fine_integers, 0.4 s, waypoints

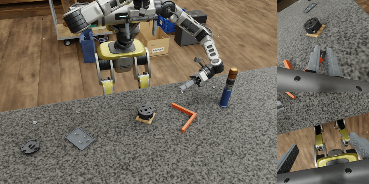R 277 29 350, 0 1 -100, 0 -100 -1, 110. L 387 217 88, 14 -91 -40, -79 14 -59, 13. Base. Camera 1242 -236 842, -74 20 -64, 25 97 1
27737,2896,35008,-31363,-14,6,11000,38737,21654,8829,11467,-20484,14451,1295,0,0,0

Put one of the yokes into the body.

27744,2889,34999,-31358,-13,18,11000,41599,12209,9662,13633,-15594,13340,20,1,1,-4
